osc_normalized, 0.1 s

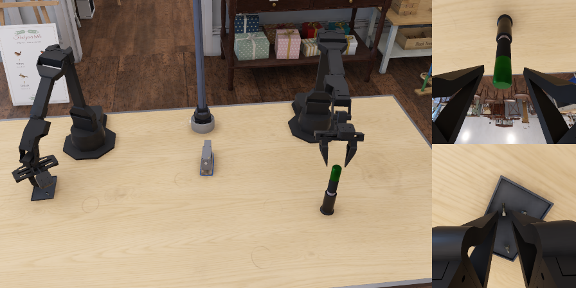R 296 -619 16, -14 -9 -99, -54 84 0, 15. L 495 394 200, 48 -8 -87, 17 99 0, 56. Camera 1480 -94 1152, -76 8 -64, 10 99 0

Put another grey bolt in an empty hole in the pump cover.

[0.000, 0.000, 0.000, 0.000, 0.000, 0.000, 0.70, 0.001, 0.000, 0.002, 0.000, 0.000, 0.000, -0.69]
